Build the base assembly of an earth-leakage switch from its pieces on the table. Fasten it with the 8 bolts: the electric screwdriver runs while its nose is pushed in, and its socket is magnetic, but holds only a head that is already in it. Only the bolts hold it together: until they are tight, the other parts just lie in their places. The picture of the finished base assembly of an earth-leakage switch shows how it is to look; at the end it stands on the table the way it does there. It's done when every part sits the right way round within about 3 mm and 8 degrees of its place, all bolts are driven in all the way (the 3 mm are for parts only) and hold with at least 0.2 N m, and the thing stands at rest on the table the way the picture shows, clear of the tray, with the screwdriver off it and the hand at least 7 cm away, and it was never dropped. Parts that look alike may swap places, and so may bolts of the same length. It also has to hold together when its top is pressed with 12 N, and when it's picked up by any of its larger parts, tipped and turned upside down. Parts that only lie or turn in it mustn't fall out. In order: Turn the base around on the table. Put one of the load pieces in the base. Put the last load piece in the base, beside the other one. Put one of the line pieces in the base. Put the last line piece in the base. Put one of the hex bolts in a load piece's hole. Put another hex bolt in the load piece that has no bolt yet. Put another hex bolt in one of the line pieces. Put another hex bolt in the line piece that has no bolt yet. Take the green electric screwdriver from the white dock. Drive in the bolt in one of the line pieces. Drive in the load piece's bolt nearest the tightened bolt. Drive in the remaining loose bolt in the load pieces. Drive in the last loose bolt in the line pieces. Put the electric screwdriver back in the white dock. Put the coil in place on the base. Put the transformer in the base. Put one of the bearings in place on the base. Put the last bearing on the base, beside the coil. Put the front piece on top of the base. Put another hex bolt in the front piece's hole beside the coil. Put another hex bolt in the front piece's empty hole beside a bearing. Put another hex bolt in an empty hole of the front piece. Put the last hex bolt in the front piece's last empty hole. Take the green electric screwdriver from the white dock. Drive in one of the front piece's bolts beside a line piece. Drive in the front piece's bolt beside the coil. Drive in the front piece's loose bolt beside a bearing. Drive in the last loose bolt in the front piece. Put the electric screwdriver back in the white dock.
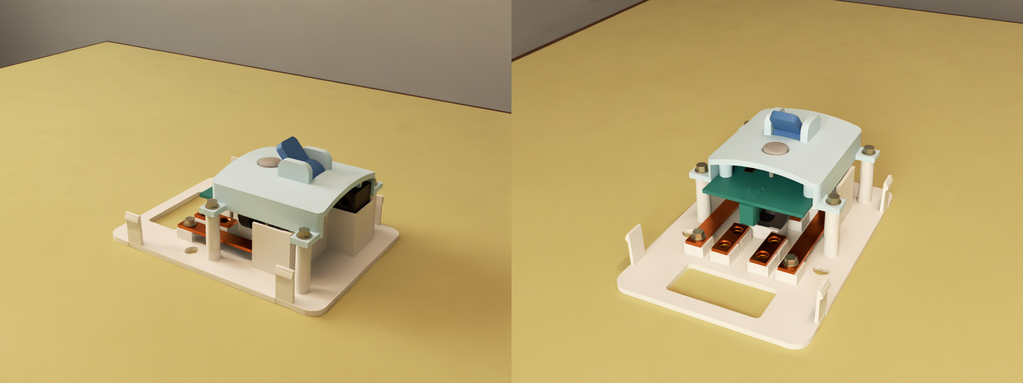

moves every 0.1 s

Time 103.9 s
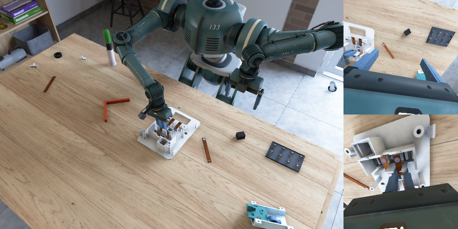C548 R491748449512599492419515557016e445678516 L569692439500600500582500443110e641632461

R500505500508500510500
R500505501506500509500
R500505500504500506500
R499505500502500503500
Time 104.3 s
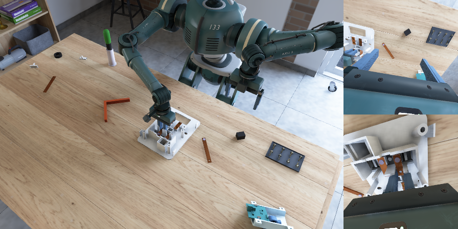C548 R491750449500600500418500558016e452677510 L569692439500600500582500443110e641632461

R500506500
R500505500
R500504500
hold
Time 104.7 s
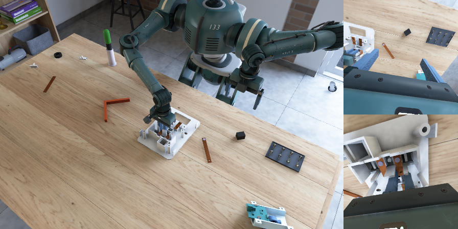C548 R491751449499600501418499558016e453677510 L569692440500600500582500443110e641632461

R500500500
hold
hold
hold
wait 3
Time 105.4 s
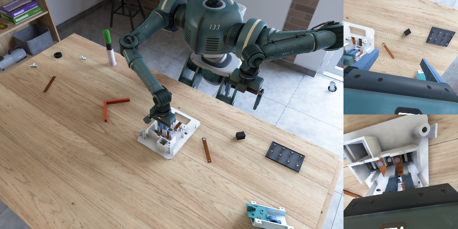C548 R491751449499600501418499558016e453677510 L569692439500600500582500443110e641633461

R500500500500500500515
R500500500500500500506
hold
R500499500
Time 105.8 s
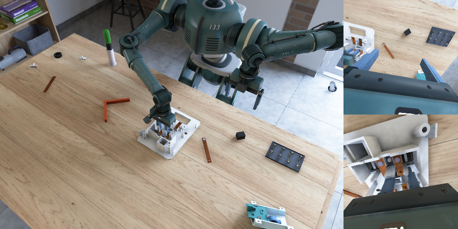C548 R491751449499600501418499558031e453677510 L569692439500600500582500443110e641632461

R500496500
R500490500
R500483500
R500475499
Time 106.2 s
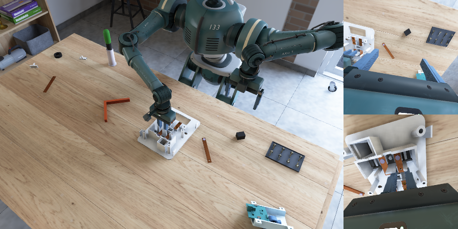C548 R491746449499600501418499557022e452675510 L569692439500600500582500443110e641632461

R500469500
R501473500
R501482500
R501491500
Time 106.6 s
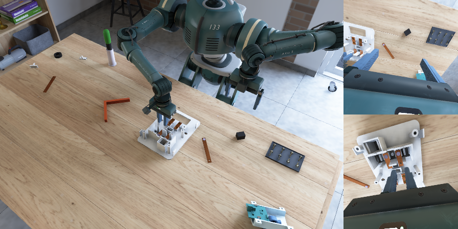C548 R491736449499600501418499558022e451670510 L569692439500600500582500443110e641632461

R500496500
hold
hold
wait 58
R499499501500501500500
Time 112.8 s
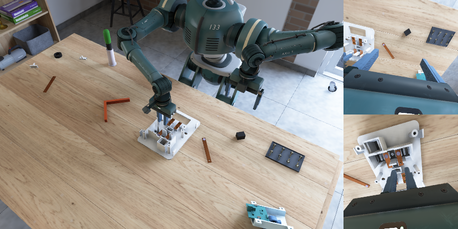C548 R491736449499600501418499557022e451669510 L569692439500600500582500443110e641632461

R497498505500502500500
R493495511500505500500
R489490518500508500500
R484486525500511500500
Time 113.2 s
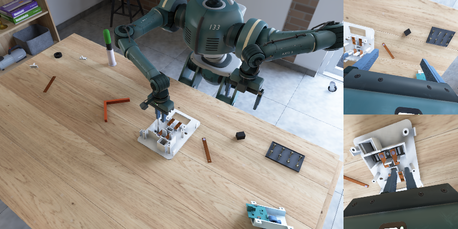C548 R488734453499600501422499563022e447667514 L569692439500600500582500443110e641633461

R479483532500514500500
R476480537500516500500
R476479539500517500500
R476479539500517500500
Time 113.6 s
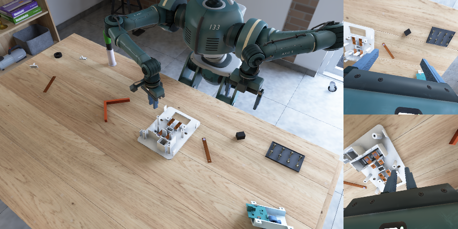C548 R479726468499600500438499579022e435662527 L569692439500600500582500443110e641633461

R476479539501518500500
R475478539501518499500
R476478540500517499500
R476478541500517500500e485489547
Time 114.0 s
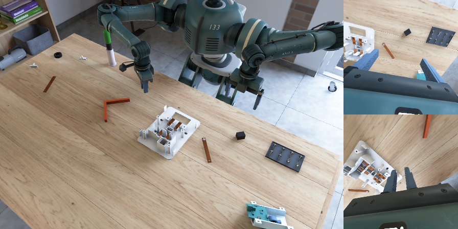C548 R468716484500600500460500592022e425658545 L569692439500600500582500443110e641633461

R475478540501518500500
R475478539501518500500
R475479539501517500500
R475479539501517500500
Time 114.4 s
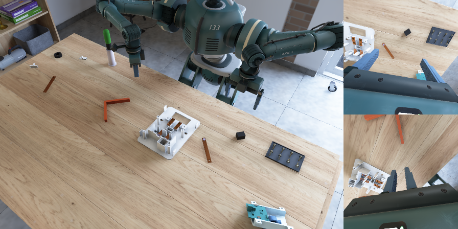C548 R458707501500600500485500599022e421655566 L569692439500600500582500443110e641633462

R475479539501518499500
R475479539500517500500
R476479539500517500500
R479481535501515500500
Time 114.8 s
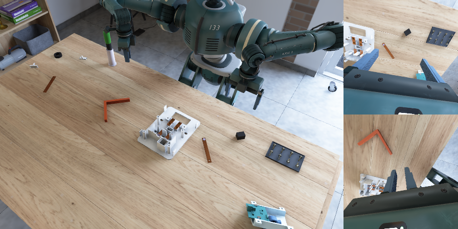C548 R448698517500600499510501599022e421657586 L569692439500600500582500443110e641633462

R482484529501513500500e506503531
R486488520501509500500
R491492513501506500500
R495496507500504500500
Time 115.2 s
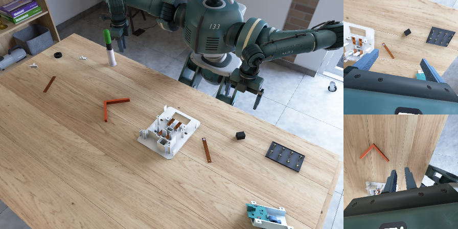C548 R442693527500600500525500597022e423659596 L569692439500600500582500443110e641632461

hold
R499500500500500500500
hold
R500500500
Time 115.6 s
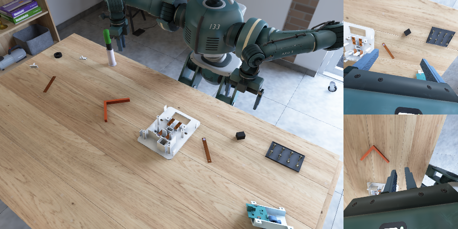C548 R441693527500600500526500597022e424659597 L569692439500600500582500443110e641632461

hold
B500502500
B500506500
B500512500
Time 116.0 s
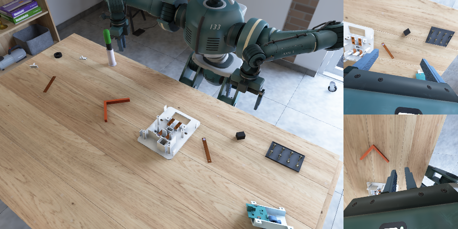C548 R442693527501600500526500597022e424659597 L570692439500600500582500443110e641632461

B500518500
B500523500
B500528500
B500532500
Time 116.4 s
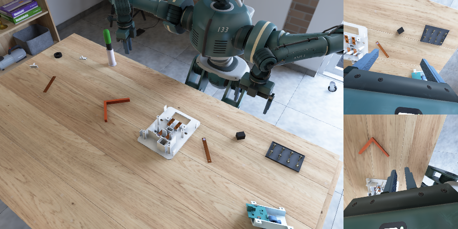C548 R451693521501600500526500597022e432659591 L579692433500600500582500443110e649632456

B500534500
B500536500
B500536500
B500536500
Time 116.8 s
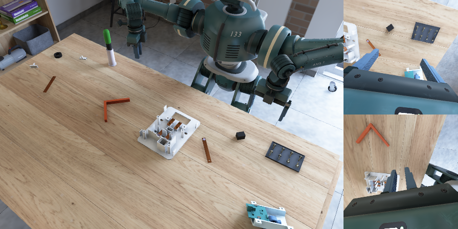C548 R464693512500600500526500597022e444659583 L591692424500600500582500443110e661632447

B500534500
B500532499
B500528499
B500524500
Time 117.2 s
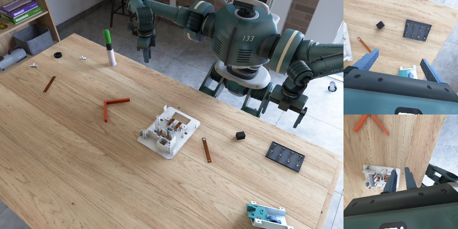C548 R474693505500600500526500597022e456659575 L602692417500600500582500443110e673632439

B500519500
B500513500
B500507500
hold
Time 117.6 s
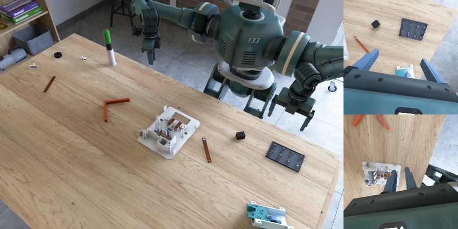C548 R478693502500600500526500597022e461659572 L606692414500600500582500443110e678632436

hold
hold
hold
hold
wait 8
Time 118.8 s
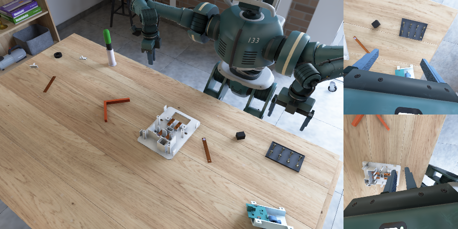C548 R478693502500600500526500597022e461659572 L606692414500600500582500443110e678632436

R500500500500500500507
R502501497500498500500
R506502494500495500500
R511504488500490500500
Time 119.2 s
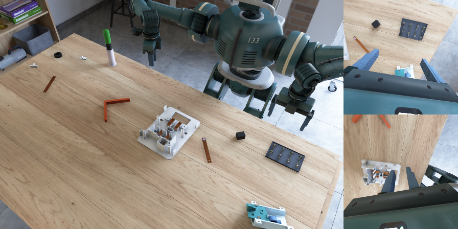C548 R480693500501600500521500598029e460659571 L606692414500600500582500443110e678632436

R516506482500486500500
R521510474500480500500
R526513469500476500500
R529516466500474500500
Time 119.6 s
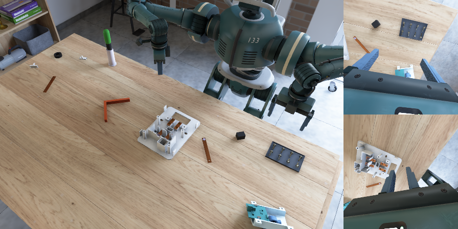C548 R490698489500600500491500600029e458656558 L606692414500600500582500443110e678632436

R529518465500473500500
R529520465500473500500e501497454
R529522466499474499500
R528522466499475500500
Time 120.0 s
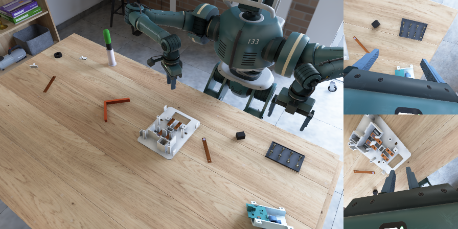C548 R502707475501600500454500589029e458655538 L606692414500600500582500443110e678633436

R527522467499474500500
R527523467500474500500
R527524467500475499500
R528524467500475500500
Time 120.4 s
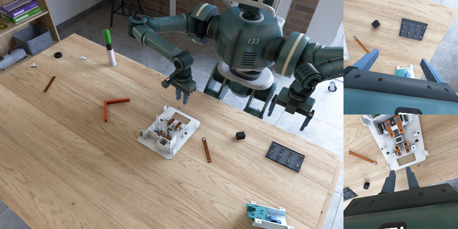C548 R514717461501600501424500565029e463659519 L606692414500600500582500443110e678633436

R527524467499475500500e518509459
R527525467499475500500
R527526468499475500500
R526528469499475500500
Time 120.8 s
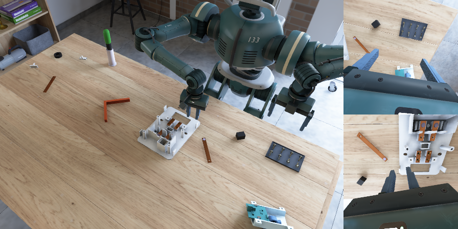C548 R525727447500600501406500533029e472663502 L606692414500600500582500443110e678632436

R525527469499476500500
R524528471500477500500
R522528472500479500500
R519525475499482499500
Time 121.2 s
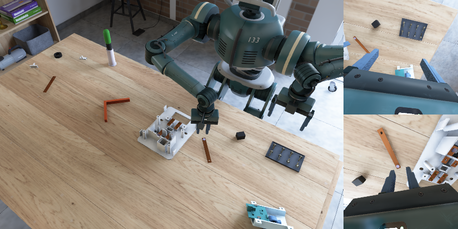C548 R536739435501600501400501501029e483671489 L606692414500600500582500443110e678632436

R515521480499485500500
R510515487499490500500
R506509491499494500500
R502504495500497500500
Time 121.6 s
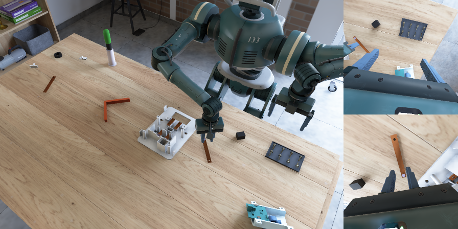C548 R540745430501600501401501487029e490675484 L606692414500600500582500443110e678632436

R500501498500499500500
R500500500
hold
hold
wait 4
